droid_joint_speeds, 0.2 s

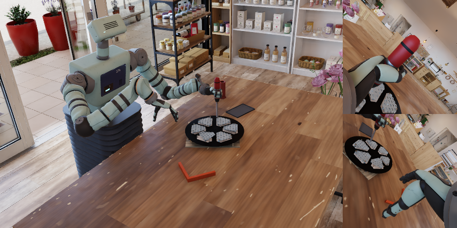R joints 71 49 -36 110 94 -101 60, 542 -100 217, 1 0 -100, 82 57 1, 81, tips 13 -11 103, 18 87 105, 3 89 105. L joints 25 26 4 109 45 -39 100, 622 234 206, 60 -80 0, -80 -59 9, 0, tips 29 -53 86, 17 -30 58, 4 -30 57. Torso joints 184. Base. Camera 1442 -1170 1007, -55 68 -48, 80 60 -7

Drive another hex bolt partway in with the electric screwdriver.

[0.00, 0.00, 0.00, 0.00, 0.00, 0.00, 0.00, 0.00, 0.000, 0.000, 0.000, 0.000, 0.000, 0.000, 0.000, 0.000, 0.000, -0.36, -0.08, -0.06, 0.60, -0.01, -0.20, 0.14, 1.00, 0.000, 0.000, 0.000, 0.000, 0.000, 0.000, 0.000, 0.000, 0.000, 0.000, 0.000, 0.000, 0.00]
